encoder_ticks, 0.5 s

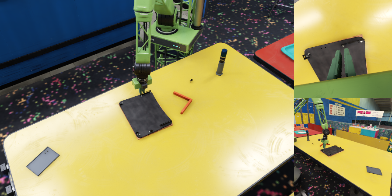R joints -13 42 125 -17 20 156, 665 115 816, -9 -13 -99, -80 59 0, 10. Torso joints 630. Base. Camera 1611 707 1971, -58 -34 -73, -48 88 -3
1899,2525,3472,1854,2281,3821,10,630,0,0,2048

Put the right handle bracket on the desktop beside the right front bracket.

1897,2480,3464,1889,2332,3786,10,630,0,0,2048
